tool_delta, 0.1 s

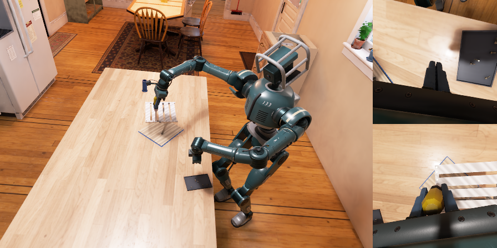R -112 914 1251, -28 96 -9, -28 0 96, 28. L 151 1077 966, 6 94 35, 1 35 -94, 2. Base. Camera 1180, 6 64 76, 100 -9 0

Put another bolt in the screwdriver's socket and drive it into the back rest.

R498500506500499500487 L476477495499493529498 B500500500
